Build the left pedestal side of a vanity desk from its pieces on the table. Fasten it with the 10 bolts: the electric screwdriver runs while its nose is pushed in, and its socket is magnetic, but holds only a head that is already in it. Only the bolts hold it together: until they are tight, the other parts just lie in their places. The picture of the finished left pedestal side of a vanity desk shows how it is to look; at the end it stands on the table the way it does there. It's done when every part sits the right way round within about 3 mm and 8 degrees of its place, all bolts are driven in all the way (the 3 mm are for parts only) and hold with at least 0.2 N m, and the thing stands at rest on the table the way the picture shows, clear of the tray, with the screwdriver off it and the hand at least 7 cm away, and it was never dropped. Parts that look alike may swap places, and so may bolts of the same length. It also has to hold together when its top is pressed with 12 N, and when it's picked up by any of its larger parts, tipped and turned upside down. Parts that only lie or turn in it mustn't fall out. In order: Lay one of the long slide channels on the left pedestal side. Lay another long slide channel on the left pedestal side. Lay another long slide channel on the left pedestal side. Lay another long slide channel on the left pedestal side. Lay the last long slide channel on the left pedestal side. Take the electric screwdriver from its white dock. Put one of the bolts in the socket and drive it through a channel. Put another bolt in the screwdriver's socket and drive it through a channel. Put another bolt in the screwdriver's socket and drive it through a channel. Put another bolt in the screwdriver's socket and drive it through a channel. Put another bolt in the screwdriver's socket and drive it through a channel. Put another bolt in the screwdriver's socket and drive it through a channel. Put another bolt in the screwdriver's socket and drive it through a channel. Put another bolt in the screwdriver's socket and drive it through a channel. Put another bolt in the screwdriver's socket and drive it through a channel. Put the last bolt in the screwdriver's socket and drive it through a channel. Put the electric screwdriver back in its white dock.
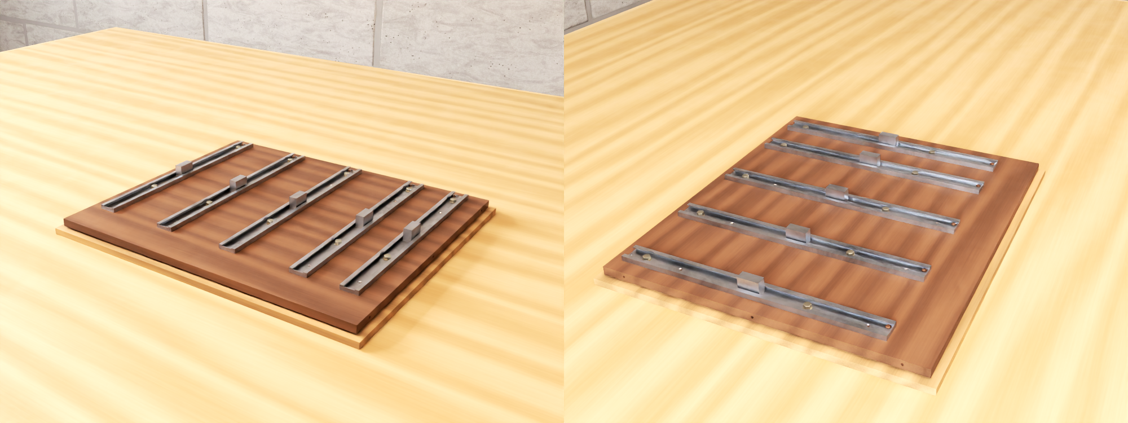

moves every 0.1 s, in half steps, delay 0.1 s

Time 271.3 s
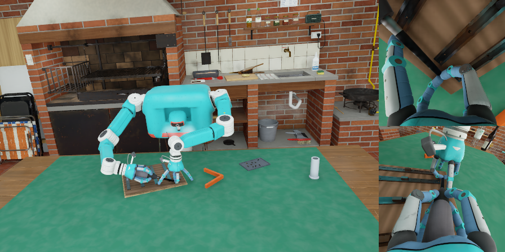C520 R437680578594534505487549414023t500483623i516500623m500519622r480500623e371651645 L470693579491600498473500596000t500506610i587500616m500495610r413500616e540630611

R481490499t498516491i481509490m492469479r533508477
R485492500t498516491i481509490m492469479r533508478e494490500 L501496503
Rt498516491i481509490m492469479r533508478
Rt498516491i481509490m492469479r533508478
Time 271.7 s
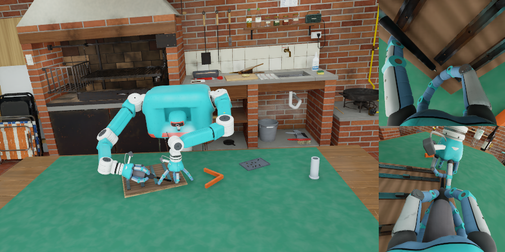C520 R434679577594535505487548413023t500483623i516500623m500519622r480500623e370650645 L470693579491600498473500596000t500505610i587500616m500496610r413500616e540630611

Rt498516491i481509490m492469479r533508478
Rt498516491i481509490m492469479r533508478
Rt498516491i481509490m492469479r533508478
Rt498516491i481509490m492469479r533508478
R499496502t498516491i481509490m492469479r533508478
Rt498516491i481509490m492469479r533508478
Rt498516491i481509490m492469479r533508478
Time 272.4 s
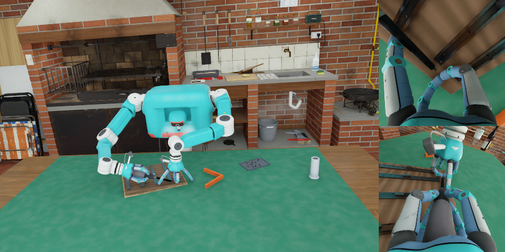C520 R434679577594535505487548413023t500483623i516500623m500519622r480500623e370649645 L470693579491600498473500596000t500505610i587500616m500496610r413500616e540630611

Rt498516491i481509490m492469479r533508478
Rt498516491i481509490m492469479r533508478
Rt498516491i481509490m492469479r533508478
Rt498516491i481509490m492469479r533508478
Rt498516491i481509490m492469479r533508478
Rt498516491i481509490m492469479r533508478
Rt498516491i481509490m492469479r533508478
Rt498516491i481509490m492469479r533508478
Rt498516491i481509490m492469479r533508478
Rt498516491i481509490m492469479r533508478
Rt498516491i481509490m492469479r533508478
Rt498516491i481509490m492469479r533508478
Rt498516491i481509490m492469479r533508478
Rt498516491i481509490m492469479r533508478
Rt498516491i481509490m492469479r533508478
Rt498516491i481509490m492469479r533508478
Rt498516491i481509490m492469479r533508478
Rt498516491i481509490m492469479r533508478
Rt498516491i481509490m492469479r533508478
Rt498516491i481509490m492469479r533508478
R497494501t498516491i481509490m492469479r533508478 L501494503
R488484502t498516491i481509490m492469479r533508478 L501484503t500501500i503500498m500499500r498500498
